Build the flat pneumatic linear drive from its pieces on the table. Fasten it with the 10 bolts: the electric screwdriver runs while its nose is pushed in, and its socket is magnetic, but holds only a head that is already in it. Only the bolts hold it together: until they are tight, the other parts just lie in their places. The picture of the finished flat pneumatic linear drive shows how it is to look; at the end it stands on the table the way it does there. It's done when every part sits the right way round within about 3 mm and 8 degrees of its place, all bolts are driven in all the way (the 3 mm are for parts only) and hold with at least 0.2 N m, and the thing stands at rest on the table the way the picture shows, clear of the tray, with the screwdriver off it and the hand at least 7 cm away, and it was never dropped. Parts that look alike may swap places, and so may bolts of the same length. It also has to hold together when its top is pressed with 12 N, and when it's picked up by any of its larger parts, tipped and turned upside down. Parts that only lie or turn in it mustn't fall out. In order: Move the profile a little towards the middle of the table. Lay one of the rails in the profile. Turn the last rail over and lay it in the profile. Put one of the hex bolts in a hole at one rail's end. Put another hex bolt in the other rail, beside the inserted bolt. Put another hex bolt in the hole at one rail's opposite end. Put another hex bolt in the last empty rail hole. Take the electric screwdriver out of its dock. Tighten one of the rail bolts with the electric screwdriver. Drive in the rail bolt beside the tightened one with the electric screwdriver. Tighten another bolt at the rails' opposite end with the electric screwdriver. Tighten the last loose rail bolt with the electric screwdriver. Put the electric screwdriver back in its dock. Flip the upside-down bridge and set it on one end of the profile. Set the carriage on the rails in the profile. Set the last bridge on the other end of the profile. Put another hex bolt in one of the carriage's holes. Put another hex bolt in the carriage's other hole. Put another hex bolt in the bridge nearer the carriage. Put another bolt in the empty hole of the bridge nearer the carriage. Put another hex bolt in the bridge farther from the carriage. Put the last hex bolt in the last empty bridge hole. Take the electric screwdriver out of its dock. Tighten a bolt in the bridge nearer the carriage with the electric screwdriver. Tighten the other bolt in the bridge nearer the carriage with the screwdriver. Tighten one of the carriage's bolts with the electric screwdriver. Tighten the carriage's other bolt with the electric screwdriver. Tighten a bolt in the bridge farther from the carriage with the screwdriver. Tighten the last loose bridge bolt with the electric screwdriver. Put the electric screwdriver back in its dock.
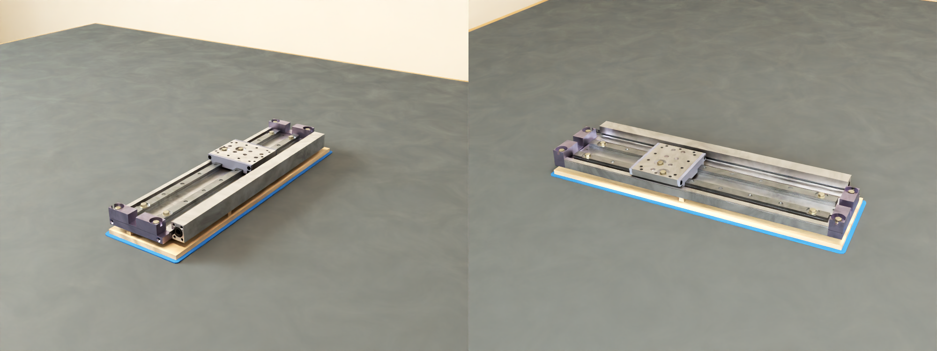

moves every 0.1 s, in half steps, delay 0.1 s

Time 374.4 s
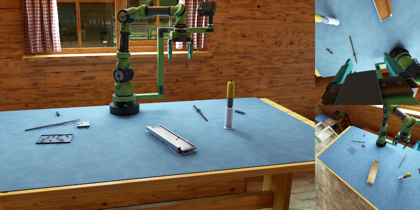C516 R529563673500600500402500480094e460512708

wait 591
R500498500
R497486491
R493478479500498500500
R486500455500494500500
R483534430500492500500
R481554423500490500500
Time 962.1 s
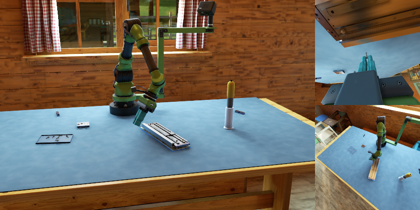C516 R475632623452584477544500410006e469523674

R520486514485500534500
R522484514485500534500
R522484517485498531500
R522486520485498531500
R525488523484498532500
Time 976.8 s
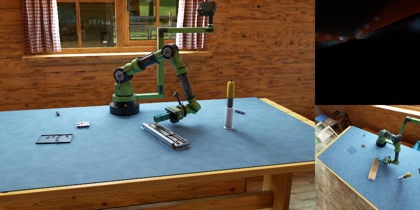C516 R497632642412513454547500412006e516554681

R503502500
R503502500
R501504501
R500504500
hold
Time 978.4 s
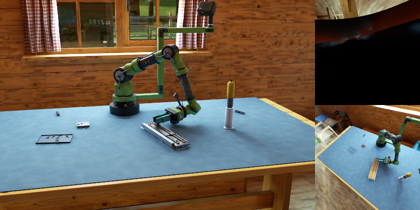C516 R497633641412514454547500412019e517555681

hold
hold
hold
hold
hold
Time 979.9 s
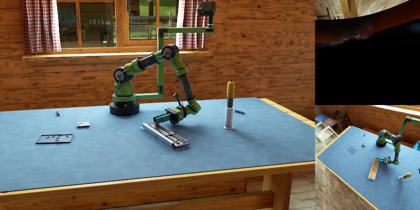C516 R497633641412514454547500412014e517555681

hold
hold
hold
hold
hold
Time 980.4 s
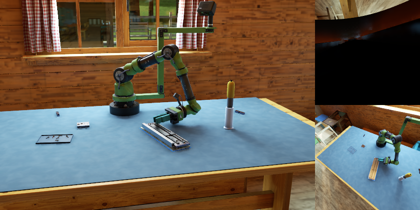C516 R497633641412514454547500412014e517555681

hold
hold
hold
hold
hold
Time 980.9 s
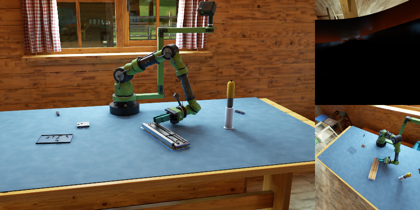C516 R497633641412514454547500412014e517555681

hold
hold
hold
hold
hold
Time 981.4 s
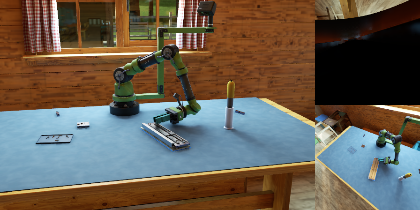C516 R497633641412514454547500412014e517555681

hold
hold
hold
hold
hold
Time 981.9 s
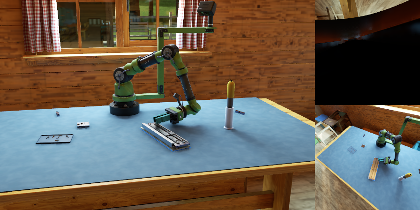C516 R497633641412514454547500412014e517555681

hold
hold
hold
hold
hold
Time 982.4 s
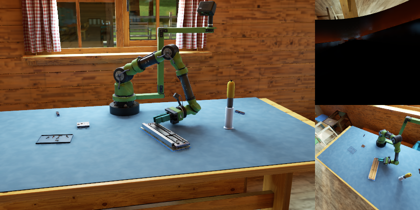C516 R497633641412514454547500412014e517555681

hold
hold
hold
hold
hold
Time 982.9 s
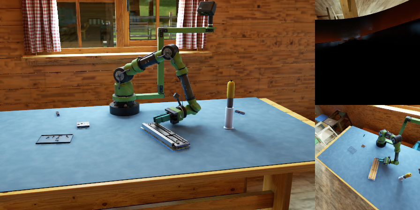C516 R497633641412514454547500412014e517555681

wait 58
R501494499501500499500
R504474499501502496500
R511456500504502490540
R528448500509504480540
R544450502513506473540
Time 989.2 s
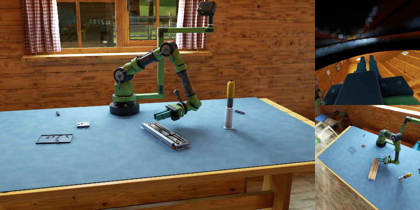C516 R498628641413518455546500411014e514550682

R549456502515508469540
R550462499515508466540
R548464498513508465540
R548464498512508466540
R550466499513508468536
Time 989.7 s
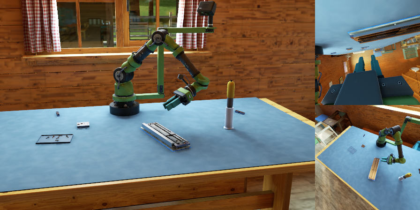C516 R511616642420549465540500408029e503536683

R552470499512508466500
R552472499512508466500
R551472501512510466500
R551470501510508465500
R551468498508508465500
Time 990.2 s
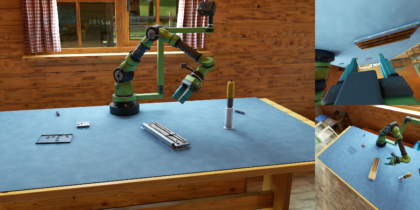C516 R525608642437575479532500405065e497531682

R551470498509508466500
R550472499509508466500
R550472499509508463500
R551474498506508463500
R552474496508508465500
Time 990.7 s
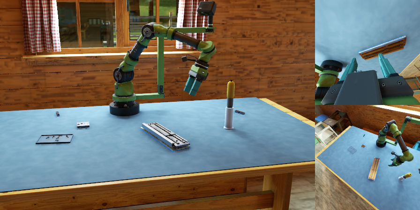C516 R539599642465593491525500403065e491529681

R555472497508508465500
R555474497506508463500
R555476499505508462500
R552474499503508463500
R554474498505508465500
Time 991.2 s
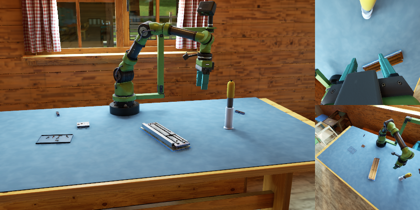C516 R554592642498600499517500401065e487527679

R555474497505508465500
R557478495503508463500
R557482498502508462500
R557488498502508465500
R562500498502506467500e493506484
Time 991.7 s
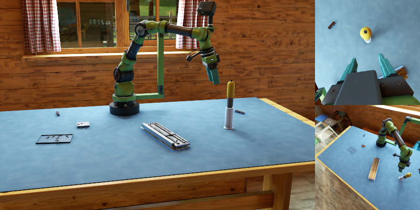C516 R569586642532595503509500400065e483526677

R562514498500506472500
R545526501500504483500
R528530503
R513518502
R503506500499500499500
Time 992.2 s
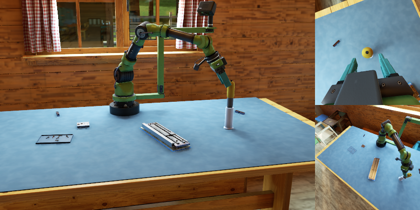C516 R583590642550587502505500400065e485529674

hold
hold
hold
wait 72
R504508499
R511518497
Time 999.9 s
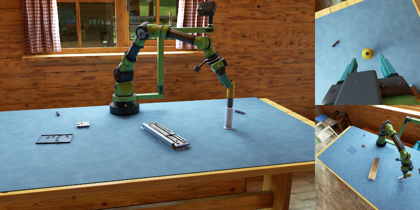C516 R583591642550586502505499400065e485529674

R520528497
R523532500
R520532500
R518530499
R517528500
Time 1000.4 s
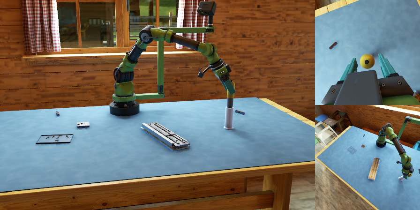C516 R588598642550587502505499400065e489533672

R513526499
R509518497
hold
hold
R500500500500500500460
R500500500500500500460
